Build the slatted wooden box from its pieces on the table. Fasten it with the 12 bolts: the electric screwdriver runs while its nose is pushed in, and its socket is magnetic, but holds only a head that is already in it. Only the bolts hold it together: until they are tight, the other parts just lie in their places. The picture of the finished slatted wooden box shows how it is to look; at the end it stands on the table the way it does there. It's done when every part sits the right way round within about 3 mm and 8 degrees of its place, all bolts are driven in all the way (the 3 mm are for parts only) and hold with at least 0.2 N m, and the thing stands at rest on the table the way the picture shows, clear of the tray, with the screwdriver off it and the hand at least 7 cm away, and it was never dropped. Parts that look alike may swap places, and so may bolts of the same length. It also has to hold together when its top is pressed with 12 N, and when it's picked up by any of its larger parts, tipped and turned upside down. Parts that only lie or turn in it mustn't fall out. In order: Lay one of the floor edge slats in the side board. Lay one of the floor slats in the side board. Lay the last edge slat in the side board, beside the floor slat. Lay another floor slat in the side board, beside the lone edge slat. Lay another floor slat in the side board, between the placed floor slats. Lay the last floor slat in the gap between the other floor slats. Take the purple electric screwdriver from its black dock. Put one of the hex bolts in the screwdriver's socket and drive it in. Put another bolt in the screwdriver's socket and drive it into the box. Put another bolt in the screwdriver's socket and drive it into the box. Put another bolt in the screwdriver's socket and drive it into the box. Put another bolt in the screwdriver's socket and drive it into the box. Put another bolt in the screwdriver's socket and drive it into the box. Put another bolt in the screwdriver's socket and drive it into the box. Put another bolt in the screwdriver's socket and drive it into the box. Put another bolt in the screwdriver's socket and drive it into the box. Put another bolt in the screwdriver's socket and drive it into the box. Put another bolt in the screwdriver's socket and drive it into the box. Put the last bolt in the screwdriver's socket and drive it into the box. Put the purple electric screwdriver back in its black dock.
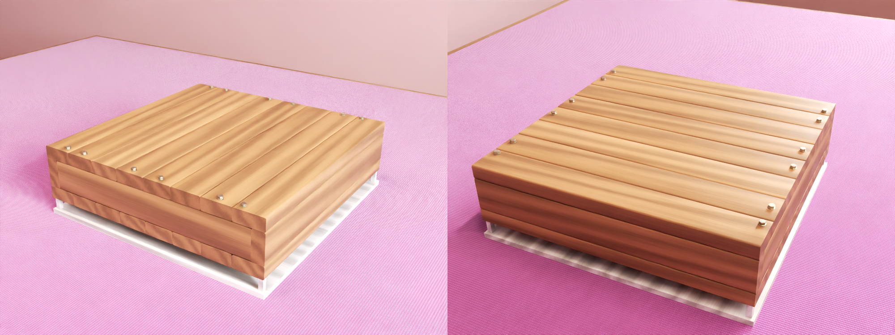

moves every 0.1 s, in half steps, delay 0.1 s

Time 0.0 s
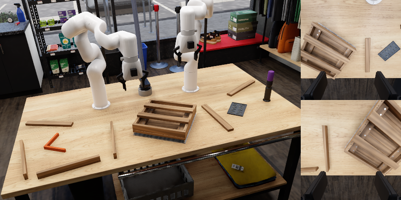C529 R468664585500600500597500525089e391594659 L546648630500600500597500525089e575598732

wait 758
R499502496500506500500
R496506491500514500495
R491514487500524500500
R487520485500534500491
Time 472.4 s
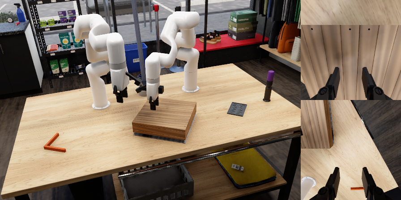C529 R456656545500600500466500406045e414597643 L494699598500600500533500594045e545598683

L577458472486482513500
L585472465481480518500
L598480462479478518500
L601480465481478518500
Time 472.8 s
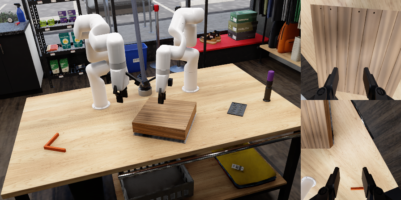C529 R456656545500600500466500406045e414597643 L508689592491599490522512597049e554594691

L599484467483480518500
L599488465483480518500
L600492463486482517500
L598492460488486516500
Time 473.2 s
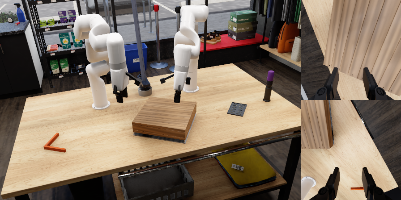C529 R457656545500600500466500406045e414597643 L526686586482596477507525597049e561593698

L601494459488486516500
L600496461488486514504
L599494467488488514500
L606494471490488514500
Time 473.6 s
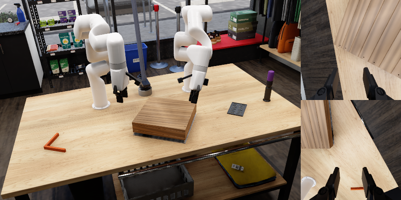C529 R457656545500600500466500406045e414597643 L549684577474590465492534594049e562593696

L609492477490488516500
L608490481490488516500
L605492491490488516500
L600492496490488514500
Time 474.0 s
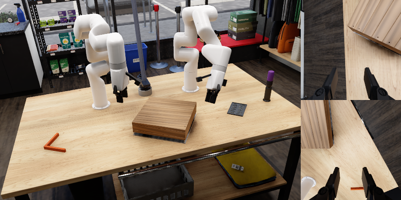C529 R456656545500600500466500406045e414597643 L572683572468584456479539590053e564594692

L607494508492488515500
L605492516492490517500
L605492524492490517500
L602494529492490515500
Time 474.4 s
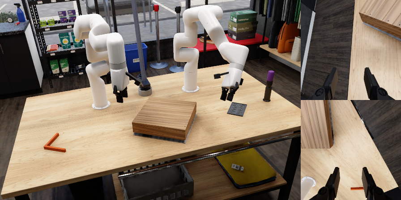C529 R457656545500600500466500406045e414597643 L593681573463577449468541585053e566595689

L599492535492492515500
L598494538494492515500e515510473
L599490541494492515500
L597488540492492515504
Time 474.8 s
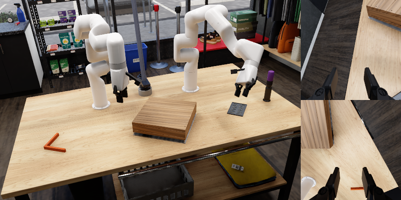C529 R456656545500600500466500406045e414597643 L614680580459570442458542581053e570596685

L596488546492492517500
L591490555493492519500
L584492562493494519500
L584496568493492519500
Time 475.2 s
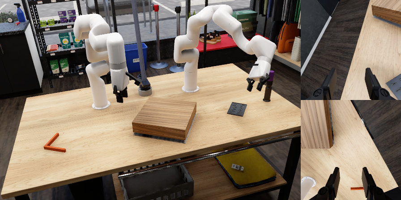C529 R457656545500600500466500406045e414597643 L634677590455562436449540576057e576600679

L577494573493492521500
L570492577493492521500
L562488581491494520500e553524493
L560490589492494523500
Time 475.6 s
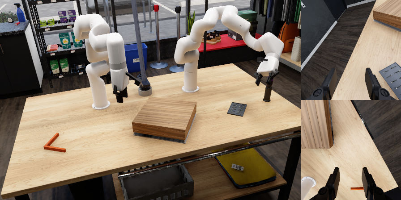C529 R456656545500600500466500406045e414597643 L650676604451552431439536571057e586604676

L559490595492494523500
L557486594492494523500
L557488596492494525500
L558490592492494525500
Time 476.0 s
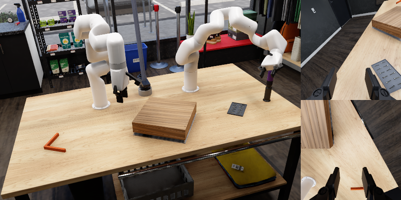C529 R457656545500600500466500406045e414597643 L662673624447541426431529566057e598609677

L559494595491494529500
L555490594490494531500
L553488593489496534500
L553484585487496536500
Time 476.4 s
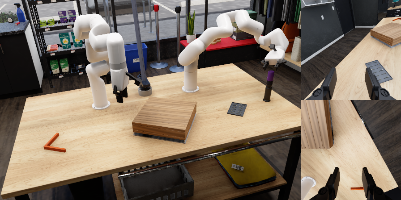C529 R457656545500600500466500406045e414597643 L674671643444526421423519561057e614619684

L551494576489496536500
L548508574489496534500
L535542552492498525500e545580544
L520582530494498515500
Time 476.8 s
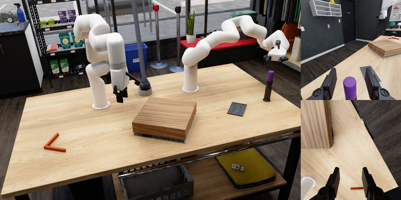C529 R457656545500600500466500406045e414597643 L685669660442506418418504558057e627633698

L505602505
L501606502
L499596498
L495578495
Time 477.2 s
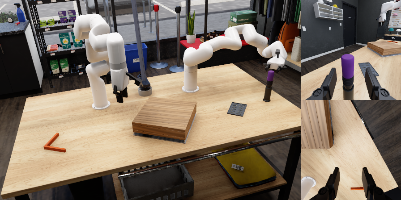C529 R457656545500600500466500406045e414597643 L687688665443501418418500557057e633647701

L494546490
L492522484
L492506484
L496500493
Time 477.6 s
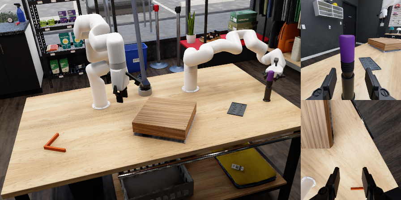C529 R456656545500600500466500406045e414597643 L686699663443500418418500557057e634652700

hold
hold
hold
hold
hold
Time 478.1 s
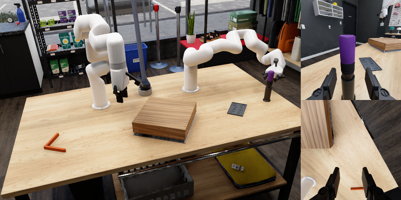C529 R457656545500600500466500406045e414597643 L685699662443501418418500557057e634652699

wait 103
L500500498
L501498488
L499498477500500502497
L493496469500500500507
L489498470500500500490e493486471
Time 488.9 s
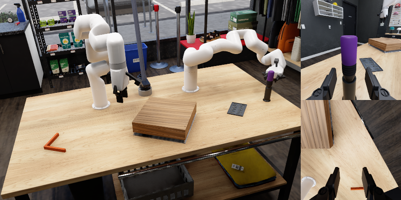C529 R456656545500600500466500406045e414597643 L685699659443500418418499557057e634651698

L485496469500500500497
L482500471500500500494
L483502475
L485502478
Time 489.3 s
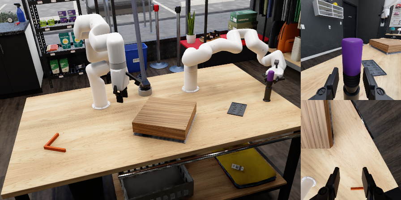C529 R457656545500600500466500406045e414597643 L683699653443500418418499557047e632648693

hold
L497500495
L500500500500500500460
L500500500500500500460
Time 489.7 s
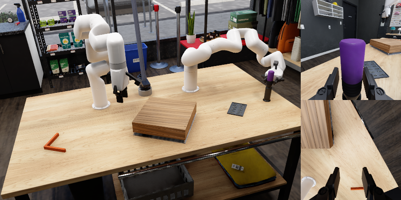C529 R456656545500600500466500406045e414597643 L681699650443500418418499557048e631646691

L500500500500500500460
L502500500500500500463
hold
hold
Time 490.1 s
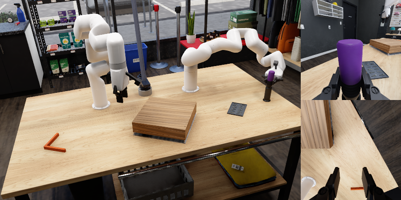C529 R457656545500600500466500406045e414597643 L680699650443500418418499557037e631646691

hold
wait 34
R503500503500502500500 L502496500
R510496511500510500500 L502484500
R520492519498520500505 L502464500
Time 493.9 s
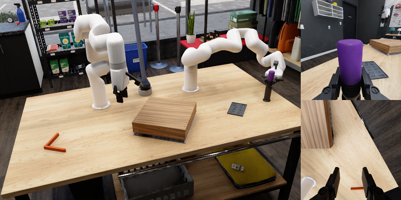C529 R457656545500600500465500406045e414597643 L680699650443500418418499557037e631646691

R532486529498532501500 L500436500
R544482538498542501504 L498422500
R553478546498548501500 L500418500
R555474551498554501506 L500420502e482462498
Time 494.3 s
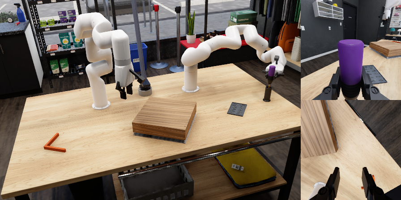C529 R463653551500600499446499416045e414596646 L680688650443500418418499557036e629639691

R553476552498556500500 L496424501
R553476552496556499508 L479432493500502500500
R550476549496556501500 L449462481500504500500
R555476553496556501500 L419488468498508500500
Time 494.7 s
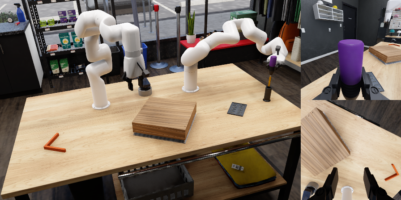C529 R474648561499600497418497443054e413595650 L679672650443501418418499557036e624631690

R557474553496556499500 L404498464500510500500
R555472553496556499503 L401496465500510500500e442446467
R555472551496556499500 L402494463500510500500
R557474551496556499500 L400496461500510500500
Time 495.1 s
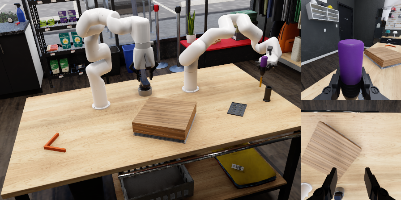C529 R485643572498600495402497480057e415595652 L661671643438500421421500562036e614619684

R556474549497556497500 L403494460500510498500
R556474549497556497500 L403494460502510500500
R555474551496556499500 L400494455502512500500e435458496
R549480545496550499505 L404494454500510500500
